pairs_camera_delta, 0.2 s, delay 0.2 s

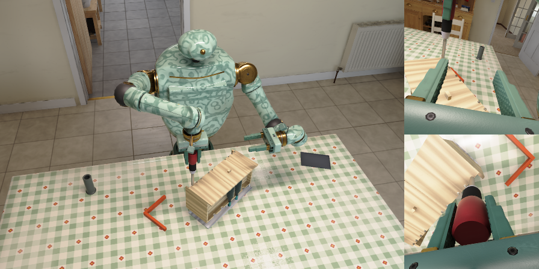R -37 100 1367, -1 76 65, -98 12 -15, 36. L 197 38 1477, -98 15 -10, -18 -65 74, 60. Base. Camera 1318, 1 -74 -67

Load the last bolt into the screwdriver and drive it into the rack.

R: position x=+0 y=+4 z=+3 rotation rx=+0.2 ry=+0.1 rz=+0.0 grip=-36 | L: position x=+0 y=+1 z=+0 | base forward=+0 left=+0 turn_left=+0.0
